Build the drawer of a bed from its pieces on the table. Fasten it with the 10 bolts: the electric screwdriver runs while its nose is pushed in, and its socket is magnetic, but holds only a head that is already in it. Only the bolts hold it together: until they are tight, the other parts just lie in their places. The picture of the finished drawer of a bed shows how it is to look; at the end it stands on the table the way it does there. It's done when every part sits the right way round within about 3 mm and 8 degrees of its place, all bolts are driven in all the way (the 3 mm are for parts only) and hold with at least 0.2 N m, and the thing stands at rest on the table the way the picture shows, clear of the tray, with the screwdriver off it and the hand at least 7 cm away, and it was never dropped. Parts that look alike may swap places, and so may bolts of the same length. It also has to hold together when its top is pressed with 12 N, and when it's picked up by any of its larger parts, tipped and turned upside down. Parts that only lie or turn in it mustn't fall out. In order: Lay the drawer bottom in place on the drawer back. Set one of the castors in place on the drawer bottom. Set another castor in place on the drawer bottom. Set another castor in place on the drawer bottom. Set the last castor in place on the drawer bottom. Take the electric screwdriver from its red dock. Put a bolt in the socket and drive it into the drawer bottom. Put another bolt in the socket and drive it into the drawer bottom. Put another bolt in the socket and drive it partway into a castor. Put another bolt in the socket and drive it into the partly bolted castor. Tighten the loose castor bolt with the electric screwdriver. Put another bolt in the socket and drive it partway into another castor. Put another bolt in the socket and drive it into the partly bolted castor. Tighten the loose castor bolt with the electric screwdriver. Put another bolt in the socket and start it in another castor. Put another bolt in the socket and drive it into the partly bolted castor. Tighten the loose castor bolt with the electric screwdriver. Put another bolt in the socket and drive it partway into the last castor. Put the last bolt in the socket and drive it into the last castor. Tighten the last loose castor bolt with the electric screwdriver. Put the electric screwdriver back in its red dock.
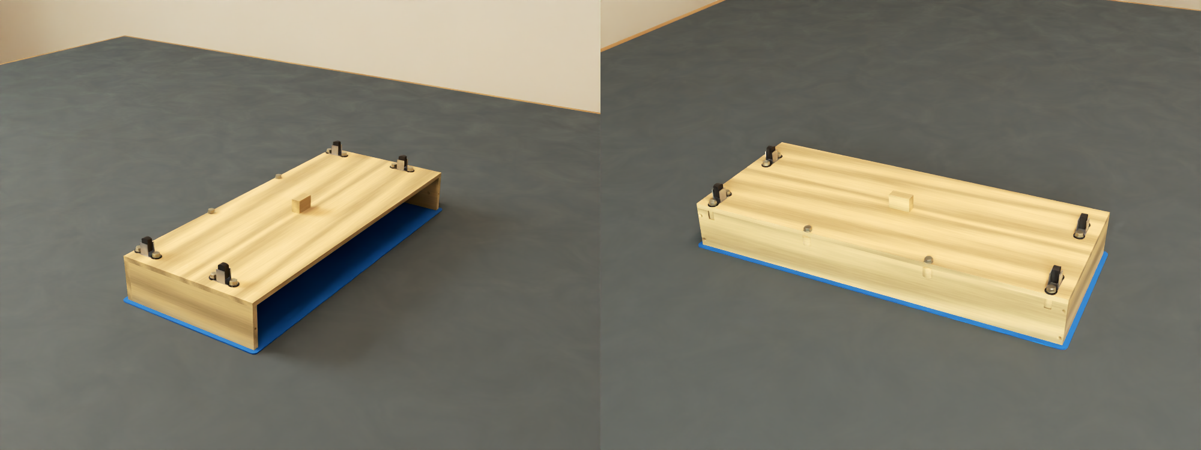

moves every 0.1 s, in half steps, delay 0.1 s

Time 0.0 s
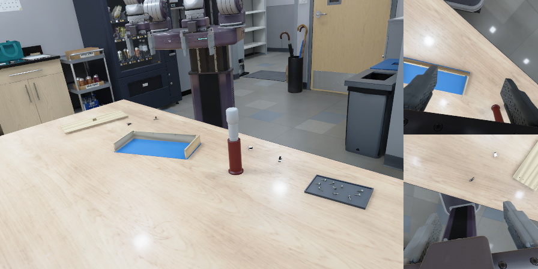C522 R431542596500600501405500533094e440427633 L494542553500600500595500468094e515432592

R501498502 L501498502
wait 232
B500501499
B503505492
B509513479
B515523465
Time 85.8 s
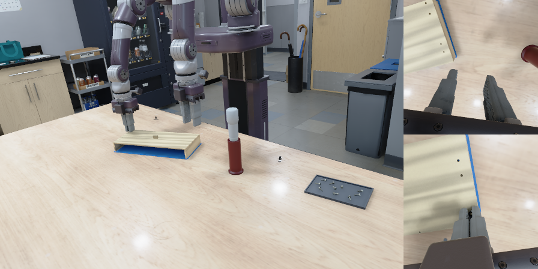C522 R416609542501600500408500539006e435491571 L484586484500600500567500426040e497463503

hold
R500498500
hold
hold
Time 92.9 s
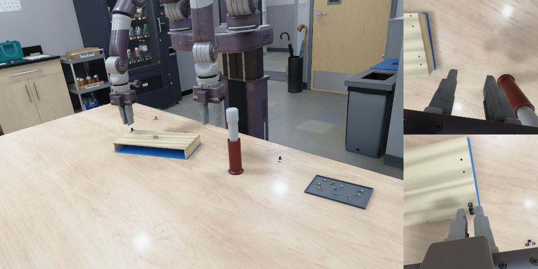C522 R416600541500600500408500539014e436484572 L503590487501600503585501447040e506464497

R501484498 L591514494504462497497
R502492501 L592516484501460498500
L591516477499460497500
L587514475499462497500
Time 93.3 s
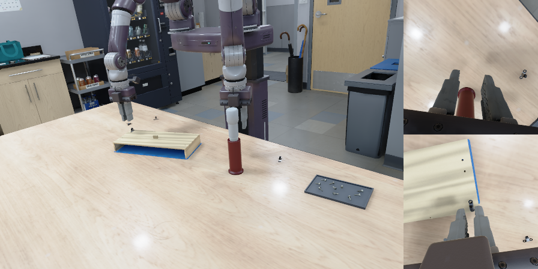C522 R416597541500600500408500539014e436481572 L523594484501600506597501474034e522467490

L587512470496464498500
L589512462494464499500
L585514461495466497500
L574514464495472497500
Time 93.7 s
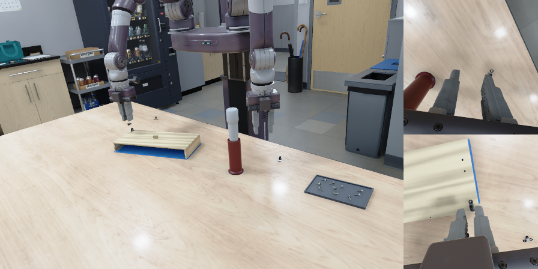C522 R416597541500600500408500539014e436481572 L542597477500600504600500502034e540471487

L557510474495478497500
L540504481496486498500
L526500488496492498500
L512498494
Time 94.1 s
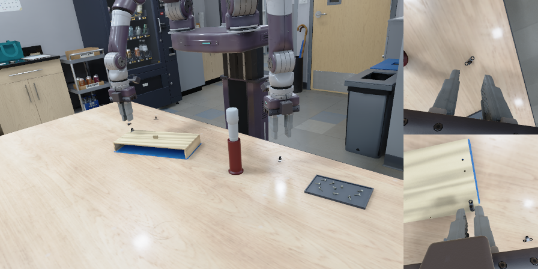C522 R416597541500600500408500539014e436481572 L554600471500600501599500516034e550474486

hold
L501496503500500500500
hold
hold
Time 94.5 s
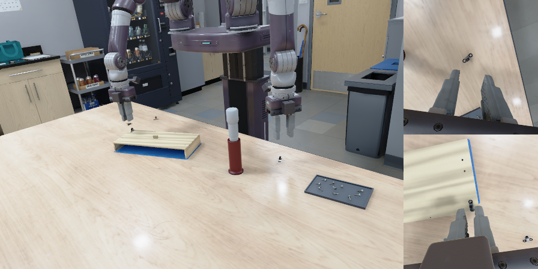C522 R416597541500600500408500539014e436481572 L554600471501600501599499517034e551474487

hold
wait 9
L499498502500502500496
L499500502500508500500
L497500501500518500496
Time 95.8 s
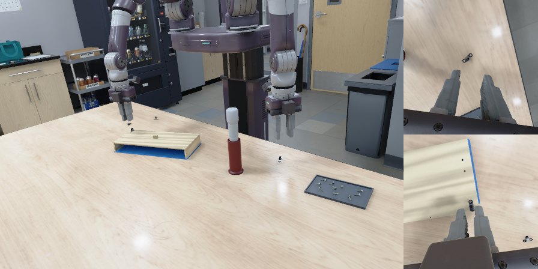C522 R416597541500600500408500539014e436481572 L554600471501600501599499516030e551474487

L496500500499532502500
L494502499499546502496
L494504499500556500500
L494508499500558500495
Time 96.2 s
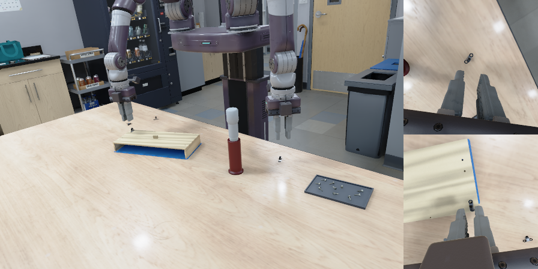C522 R416597541500600500408500539014e436481572 L553600470500600501600500493022e551475486

L494518499500548500500
L493528501500536500500
L493536501497520501500
L495540502497508501500
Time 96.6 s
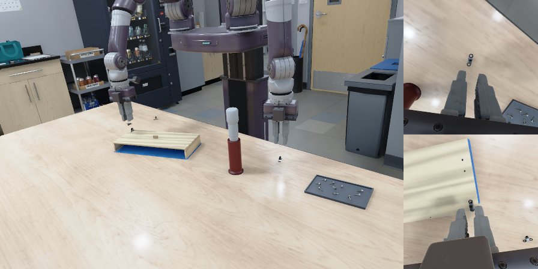C522 R416597541500600500408500539014e436481572 L552605469500600501590500457017e550479485

L497532501
L499520502
L501508503500500500500
hold
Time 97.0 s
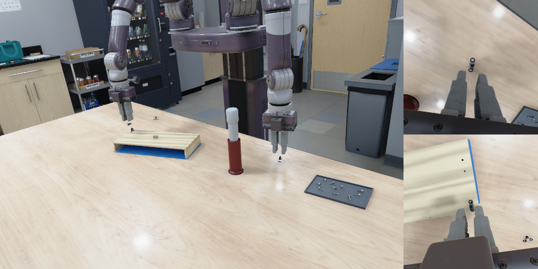C522 R416597541500600500408500539014e436481572 L551612469500600500589500454017e549486484

hold
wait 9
L498500504
L498506504
L498512504
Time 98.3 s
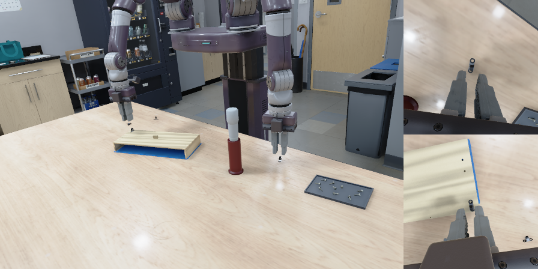C522 R416597541500600500408500539014e436481572 L551613469500600501589500454017e549487484

L500516504498500499500
L500518504
L500516504
L499512502
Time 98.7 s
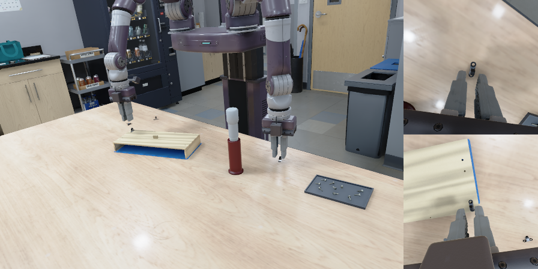C522 R416597541500600500408500539014e436481572 L551617470500600500589500454017e549491483

L499508502
L501504503
L501500503
hold
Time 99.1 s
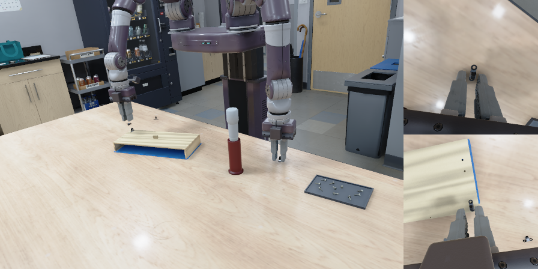C522 R416597541500600500408500539014e436481572 L551619470500600500589500454017e549493483

hold
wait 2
L499498502500502500494
hold
hold
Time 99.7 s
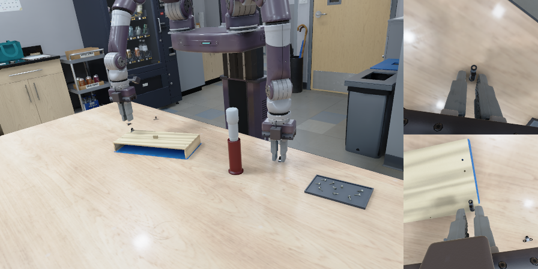C522 R416597541500600500408500539014e436481572 L551619470500600500588500453011e549493483

L501498503500498500497
hold
L501498503500500500497
hold
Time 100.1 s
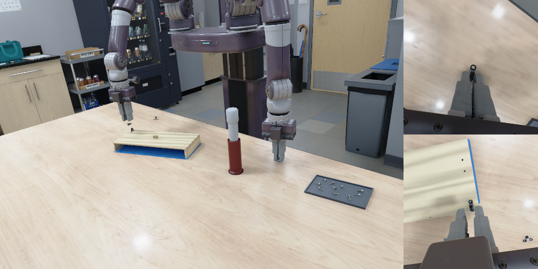C522 R416597541500600500408500539014e436481572 L551619470500600500589500454007e549493483

hold
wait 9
L501492503
L502484501
L499470502
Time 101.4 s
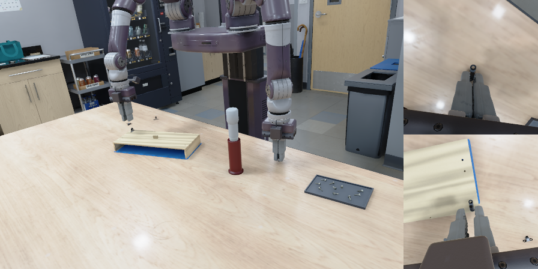C522 R416597541500600500408500539014e436481572 L551618470500600500589500454006e549493483

L496458505
L492446507
L487436509
L474438517
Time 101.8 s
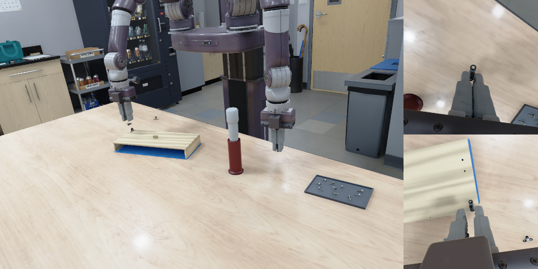C522 R416597541500600500408500539014e436481572 L550609470500600500589500454006e548484484

L462446529
L449462538500498500500
L437476543
L429488548500498500500
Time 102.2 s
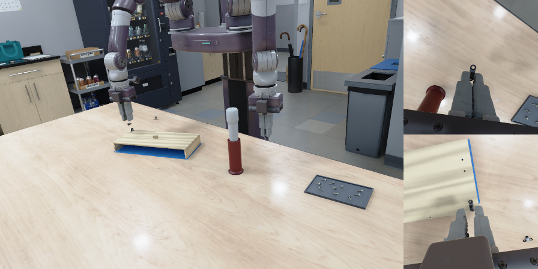C522 R416597541500600500408500539014e436481572 L540598477500600499589500454006e542473487

L420498553501496498500
L412502556502496501500
L409500557
L408498558499496502500
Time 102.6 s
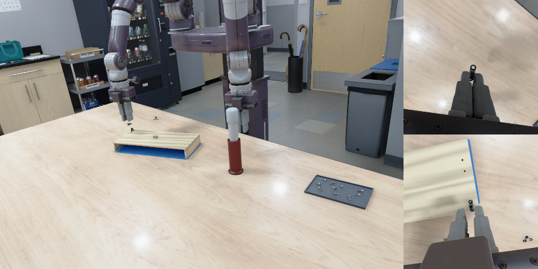C522 R416597541500600500408500539014e436481572 L522598488501600500590499456006e525471489

L412498560
L416498560501498503500
L419498559502496501500
L419498555
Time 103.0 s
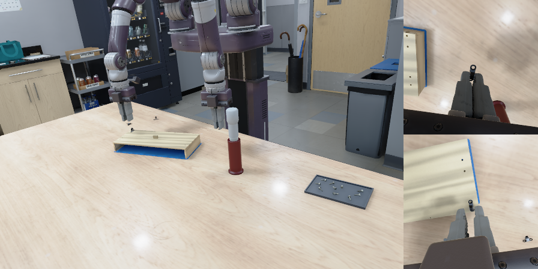C522 R416597541500600500408500539014e436481572 L504598500501600500591499459006e504471497

L414498550501498503500
L422506547501498503500
L433516544501498503500
L451524534501498503500
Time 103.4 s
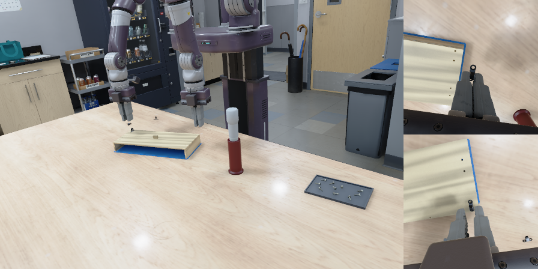C522 R416597541500600500408500539014e436481572 L487599511502600500592498461006e487471509

L465526523
L480524515
L489516510
L496508505
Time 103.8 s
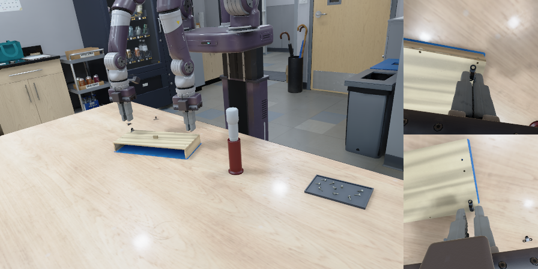C522 R416597541500600500408500539014e436481572 L480604516501600500592499461006e479477515

hold
hold
hold
hold
hold
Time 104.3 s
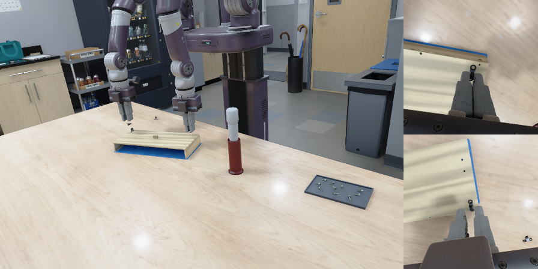C522 R416597541500600500408500539014e436481572 L479605516501600500592500461006e479478516

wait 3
L501500503
L504504502
L507506499
L507508499
L509508500
